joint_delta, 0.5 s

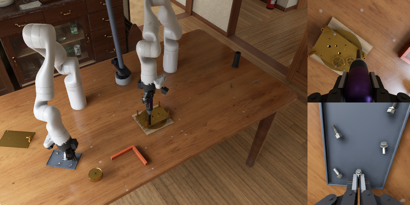R joints -29 38 4 116 -28 28 -68, 427 -498 30, 10 14 -99, -82 58 0, 3. L joints 56 38 18 72 -12 71 -74, 443 -71 202, 0 0 -100, 59 -81 0, 33. Camera 1343 -610 1194, -61 39 -69, 53 85 0

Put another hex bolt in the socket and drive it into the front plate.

R499501499500499499501497 L500501499510499487502467
